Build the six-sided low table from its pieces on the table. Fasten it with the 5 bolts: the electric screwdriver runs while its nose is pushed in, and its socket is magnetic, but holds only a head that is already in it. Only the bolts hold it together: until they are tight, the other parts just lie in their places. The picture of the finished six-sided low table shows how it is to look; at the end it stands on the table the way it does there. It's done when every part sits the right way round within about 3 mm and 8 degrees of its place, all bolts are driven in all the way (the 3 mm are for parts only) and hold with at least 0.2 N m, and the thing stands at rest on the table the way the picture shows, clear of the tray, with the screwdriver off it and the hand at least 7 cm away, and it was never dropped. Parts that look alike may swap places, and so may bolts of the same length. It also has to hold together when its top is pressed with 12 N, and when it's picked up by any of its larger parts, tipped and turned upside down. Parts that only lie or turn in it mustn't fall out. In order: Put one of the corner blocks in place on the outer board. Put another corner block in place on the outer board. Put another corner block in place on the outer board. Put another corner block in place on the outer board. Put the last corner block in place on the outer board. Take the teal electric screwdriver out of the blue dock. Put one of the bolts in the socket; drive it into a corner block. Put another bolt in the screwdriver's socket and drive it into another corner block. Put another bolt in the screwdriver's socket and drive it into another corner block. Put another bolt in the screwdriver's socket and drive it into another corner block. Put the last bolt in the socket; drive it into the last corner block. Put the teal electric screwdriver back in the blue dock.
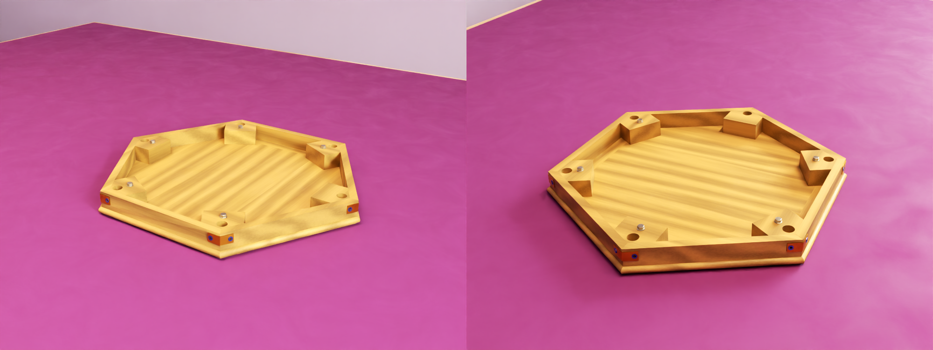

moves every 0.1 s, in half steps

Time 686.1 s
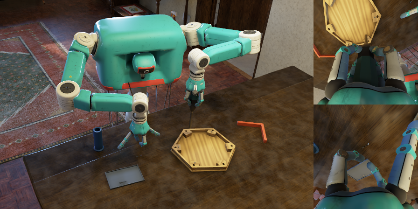C536 R486759530500600499549499413012t500487611i596500609m500513611r404500608e414701535 L544720556500600500420500440026t500520622i520500622m500480622r480500622e604664596

Li460496467r541496465
Li460496467r541496465
Li460496467r541496465
Li460496467r541496465
Li460496467r541496465
Li460496467r541496465
Li460496467r541496465
Li460496467r541496465
Li460496467r541496465
Li460496467r541496465
Li460496467r541496465
Li460496467r541496465
R499500502500502500500 Li460496467r541496465
R498512501502510501500 Li460496467r541496465
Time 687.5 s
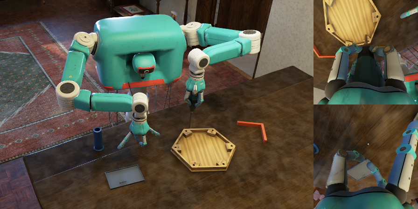C536 R486760530500600499548499412012t500487611i596500609m500513611r404500608e413701535 L544720556500600500420500440026t500520622i520500622m500480622r480500622e604664596

R496526501502520501500 Li460496467r541496465
R494530500500524500500 Li460496467r541496465
R494526498498522499500 Li460496467r541496465
R496516501500514500500 Li460496467r541496465
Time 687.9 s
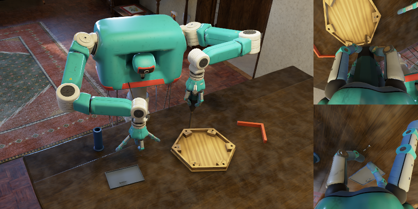C536 R485766530500600500534500406012t500487611i596500609m500513611r404500608e413705536 L544720556500600500420500440026t500520622i520500622m500480622r480500622e604664596

Li460496467r541496465
Li460496467r541496465
Lt500472481i460496467r541496465
Li460496467r541496465
Li460496467r541496465
Li460496467r541496465
Li460496467r541496465
Li460496467r541496465
Li460496467r541496465
Li460496467r541496465
Li460496467r541496465
Li460496467r541496465
Li460496467r541496465
Li460496467r541496465
Li460496467r541496465
Li460496467r541496465
Li460496467r541496465
Li460496467r541496465
